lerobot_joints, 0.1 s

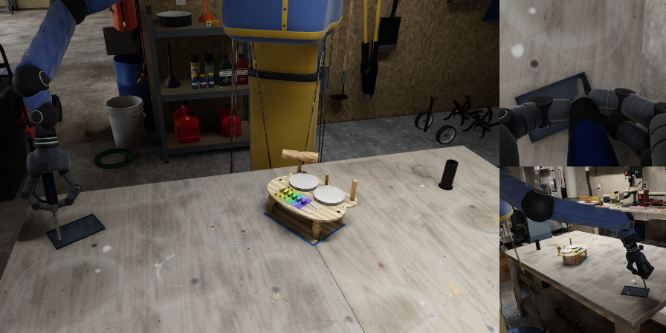R joints 57 53 -76 77 -51 -15 161, 880 -464 108, 32 12 -94, 53 -84 7, 12, tips 0 -19 157, 15 16 159, -15 15 160. Torso joints 934. Base. Camera 1640 344 793, -83 -24 -50, -28 96 0
{"j1.pos": 56.7, "j2.pos": 52.5, "j3.pos": -76.3, "j4.pos": 76.9, "j5.pos": -51.1, "j6.pos": -14.9, "j7.pos": 160.6, "grip.pos": 8, "thumb_x.pos": 0.0, "thumb_y.pos": -19.2, "thumb_z.pos": 156.8, "index_x.pos": 15.2, "index_y.pos": 15.6, "index_z.pos": 158.9, "middle_x.pos": -15.2, "middle_y.pos": 15.2, "middle_z.pos": 159.6, "t1.pos": 933.7, "forward.pos": 0.0, "left.pos": 0.0, "turn_left.pos": 0.0}

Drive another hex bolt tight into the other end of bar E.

{"j1.pos": 49.1, "j2.pos": 57.5, "j3.pos": -73.1, "j4.pos": 84.5, "j5.pos": -37.5, "j6.pos": -18.1, "j7.pos": 165.6, "grip.pos": 0, "thumb_x.pos": 0.0, "thumb_y.pos": -3.9, "thumb_z.pos": 148.3, "index_x.pos": 15.2, "index_y.pos": 0.2, "index_z.pos": 150.5, "middle_x.pos": -15.2, "middle_y.pos": 3.4, "middle_z.pos": 153.4, "t1.pos": 933.7, "forward.pos": 0.0, "left.pos": 0.1, "turn_left.pos": 0.0}
